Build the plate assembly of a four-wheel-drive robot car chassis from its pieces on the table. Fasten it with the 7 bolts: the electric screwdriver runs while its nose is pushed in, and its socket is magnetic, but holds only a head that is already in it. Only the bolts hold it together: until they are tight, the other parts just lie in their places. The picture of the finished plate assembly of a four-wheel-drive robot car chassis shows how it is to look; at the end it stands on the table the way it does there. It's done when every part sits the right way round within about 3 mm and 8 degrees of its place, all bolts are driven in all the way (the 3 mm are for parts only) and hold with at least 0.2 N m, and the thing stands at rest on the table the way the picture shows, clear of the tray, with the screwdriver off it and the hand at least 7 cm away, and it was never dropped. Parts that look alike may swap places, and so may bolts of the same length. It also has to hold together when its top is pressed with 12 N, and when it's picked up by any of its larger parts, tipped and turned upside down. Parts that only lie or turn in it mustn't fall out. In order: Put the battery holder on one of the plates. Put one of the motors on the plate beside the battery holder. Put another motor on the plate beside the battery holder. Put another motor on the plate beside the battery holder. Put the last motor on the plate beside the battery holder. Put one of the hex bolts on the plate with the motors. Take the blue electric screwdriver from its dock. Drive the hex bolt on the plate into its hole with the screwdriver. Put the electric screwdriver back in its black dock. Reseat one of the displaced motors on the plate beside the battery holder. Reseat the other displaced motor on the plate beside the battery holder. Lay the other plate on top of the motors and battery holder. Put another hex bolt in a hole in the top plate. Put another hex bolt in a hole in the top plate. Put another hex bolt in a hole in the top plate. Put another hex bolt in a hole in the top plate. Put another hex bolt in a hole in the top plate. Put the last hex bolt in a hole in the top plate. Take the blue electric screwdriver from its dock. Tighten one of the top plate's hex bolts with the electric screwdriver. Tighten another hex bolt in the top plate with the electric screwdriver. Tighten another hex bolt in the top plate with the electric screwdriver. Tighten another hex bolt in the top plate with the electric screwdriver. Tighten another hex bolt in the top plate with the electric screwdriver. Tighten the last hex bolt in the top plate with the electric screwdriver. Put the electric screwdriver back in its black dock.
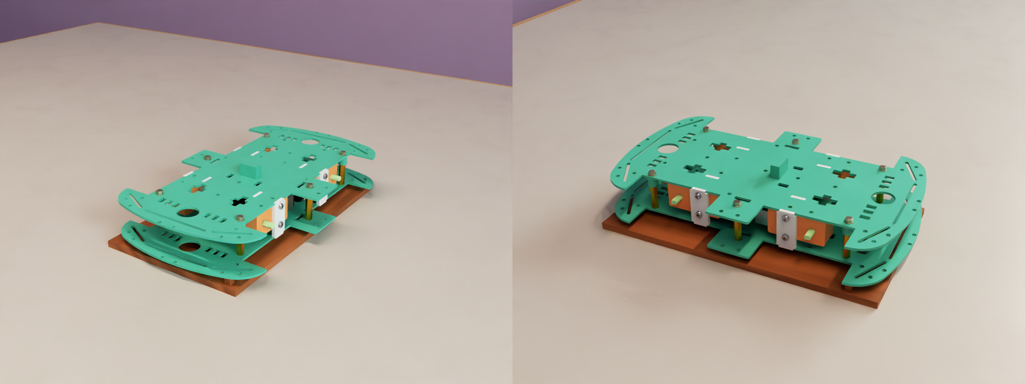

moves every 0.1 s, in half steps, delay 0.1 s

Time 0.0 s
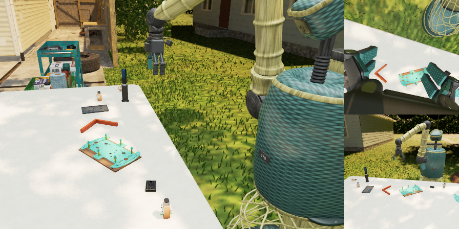C524 R481577545500600500529500404112e574471487

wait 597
Re496490502
Re492482503
Re489478503
R501502499e489478503
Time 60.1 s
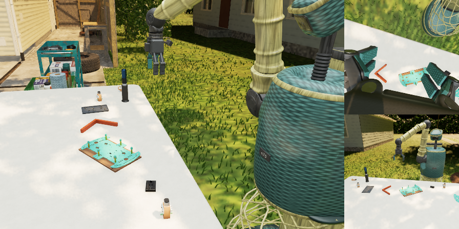C524 R481577546500600500529500404112e573468487

Re489476503
R500500500e486472506
Re485468508
Re482466508
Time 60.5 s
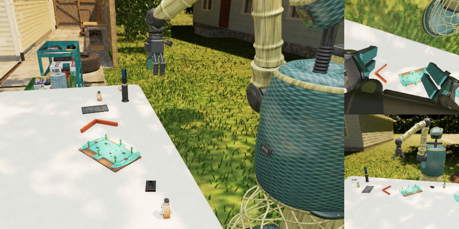C524 R481577546500600500529500404112e570462488

Re482464508
Re479462508
Re478462510
Re476460511
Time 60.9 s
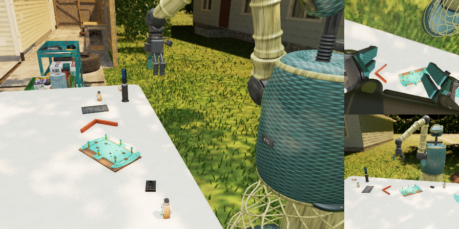C524 R481577546500600500529500404112e566454490

Re476460511
R501500499e475460512
Re475460512
Re474460514
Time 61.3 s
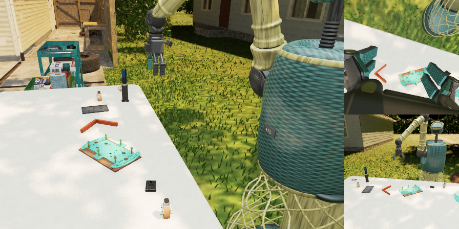C524 R481577545500600500529500404112e560445493

Re474462514
Re474464514
Re475466512
Re475468512
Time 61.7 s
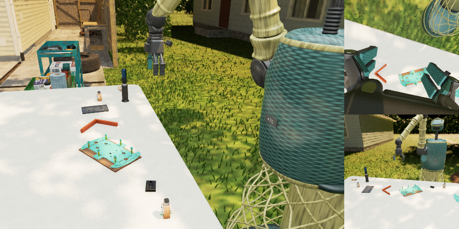C524 R481577545500600500529500404112e554437496

Re477470514
Re479474514
Re482476511
Re483480509
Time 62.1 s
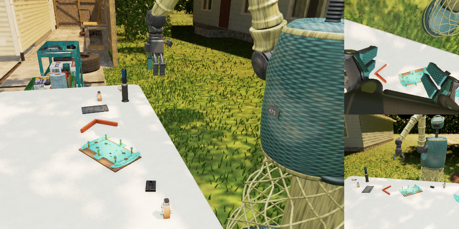C524 R481577545500600500529500404112e549432499

R500496500e485482508
hold
Re492488506
hold
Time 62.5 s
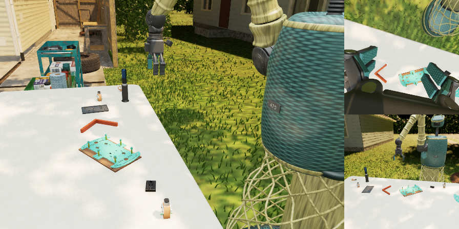C524 R481577546500600500529500404112e547429500

hold
R501500499
hold
hold
hold
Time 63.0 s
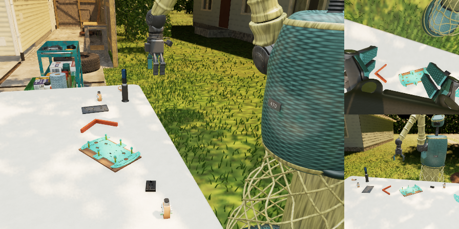C524 R481577546500600500529500404112e546428500

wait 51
R498502496500498500500
R495506487501494499500e491498498
R492512473503490497500e486502495
R487518461504484496500e484506491
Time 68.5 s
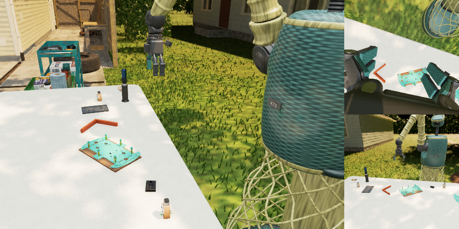C524 R480578543501600501533500406112e545428500

R483526447505478494500e480512487
R480530433507474493500e477514484
R478536420507468493500e472516483
R479542408505464494500e468518482
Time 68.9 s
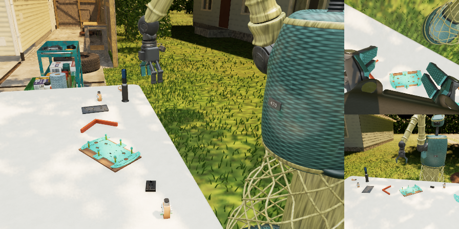C524 R476585529506600506551503414112e539432496

R480546395505460494500e467520480
R482550383504456496500e464522480
R486550373501454496500e467524480
R491550365500454497500e465524482
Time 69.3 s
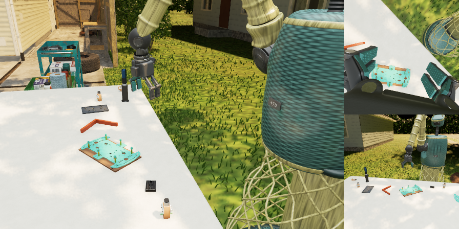C524 R472595505507599512576503435112e532437490

R499548358499454499500e465526482
R506546354494454500500e467524483
R515542354492456500500e468526484
R520538356490458499500e470526486
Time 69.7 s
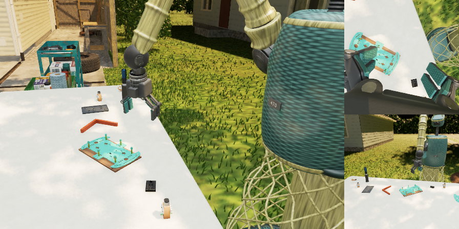C524 R473605474504599513593501464112e525442484

R526532361489460501500e471524487
R531526371487464502500e473522491
R533520384487468502500e477520495
R531514401487474499500
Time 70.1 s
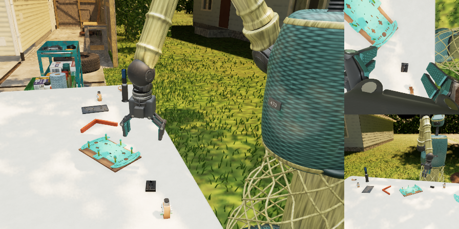C524 R479612446500600507600500490112e520447480

R527508419489480501500e483514498
R523504437492484500500
R516504458493490499500
R509502478494494500500
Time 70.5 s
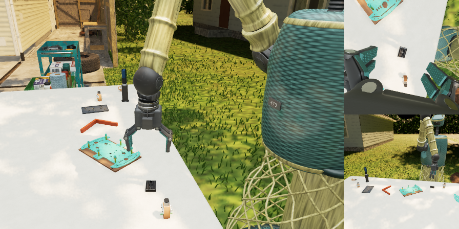C524 R483613432500600501600500503112e517450478

R503500494497498500500
hold
hold
hold
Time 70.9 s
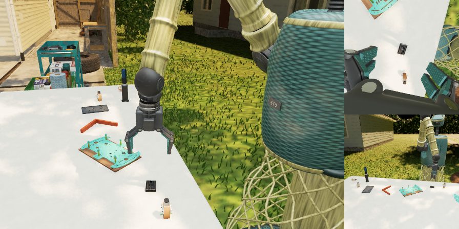C524 R484613431500600500600500504112e517450478

hold
R500502500
R500508500
R499520501500500500460
R499536501500500500460
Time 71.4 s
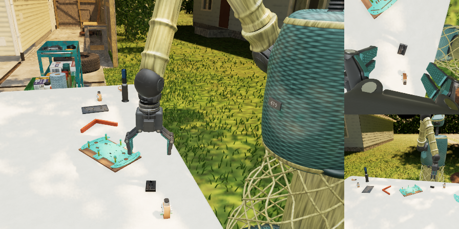C524 R484615431500600500600500504109e516451477

R500552500500500500460
R499564501500500500471
R499566501
R500560503
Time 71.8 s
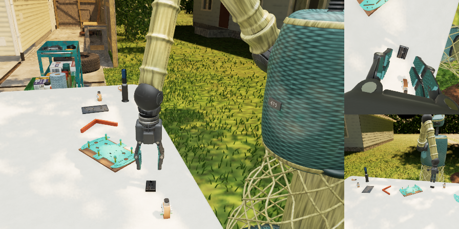C524 R483628432501600500600499504056e510459470

R501548501
R503532500
R503518500
R501510501
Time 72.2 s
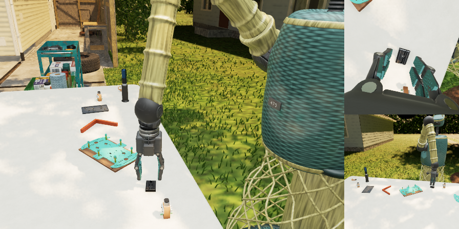C524 R484636432500600500600500504056e507465465

hold
hold
R501498499
hold
hold
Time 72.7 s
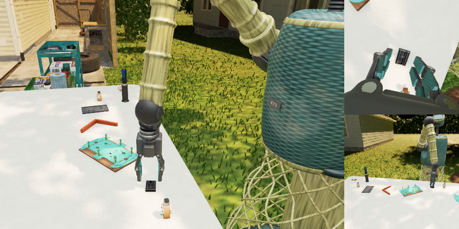C524 R484636432500600500600500504056e507465465

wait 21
R500502500
R500508500
R500518500
R500526500
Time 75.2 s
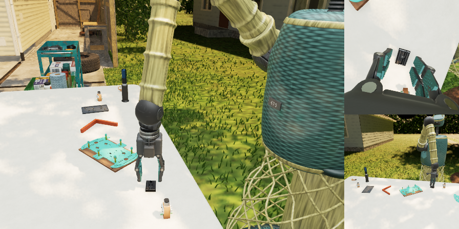C524 R484638432500600500600500504056e506467464

R503530500
R506530500
R504522501
R501514501
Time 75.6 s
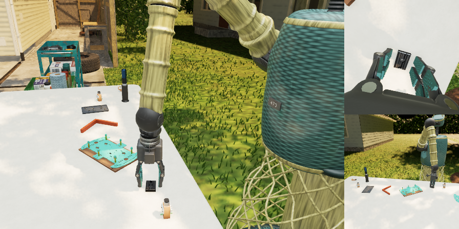C524 R484644432500600500600500504056e504471460

R499508499
hold
hold
R501500499500500500468
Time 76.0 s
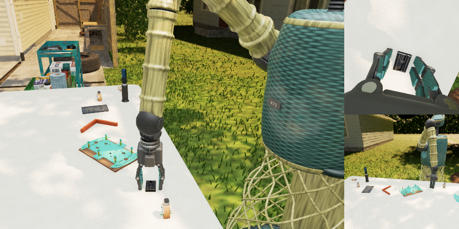C524 R484645432500600500600500504056e504472459

hold
R500500500
hold
hold
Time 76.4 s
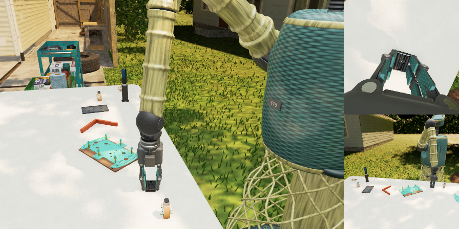C524 R484645432500600500600500504034e504472459

hold
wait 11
R500498500
R500492500
R500484500
